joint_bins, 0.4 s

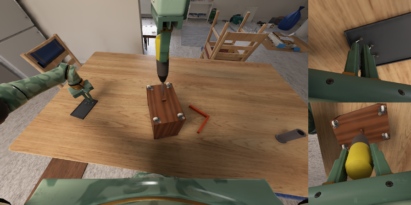R joints 131 15 -93 89 -99 118 -62, 438 -21 411, -1 1 -100, 99 13 -1, 37. L joints 78 48 -85 61 -123 87 -148, 566 417 37, 0 0 -100, -68 73 0, 6. Torso joints 295. Base. Head 0 54. Camera 157 0 561, 59 0 -81, 0 -100 0

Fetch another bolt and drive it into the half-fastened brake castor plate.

128 128 128 128 128 128 128 0 130 127 124 127 131 126 96 19 128 128 128 128 128 128
